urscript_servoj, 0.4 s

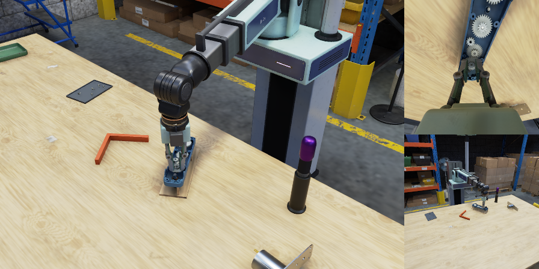R joints -13 83 61 62 0 -83 -39, 614 127 67, 0 0 -100, -78 63 0, 15. Torso joints 640. Base. Camera 1170 742 753, -59 -56 -58, -69 73 0
servoj([-0.2193, 1.4422, 0.061, 0.062, -0.0022, -1.4429, -0.6755])
rq_move(216)
set_torso([0.640])
set_base([0.000, 0.000, 0.0000])

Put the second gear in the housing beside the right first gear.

servoj([-0.2194, 1.4421, 0.061, 0.062, -0.0021, -1.4443, -0.5969])
rq_move(230)
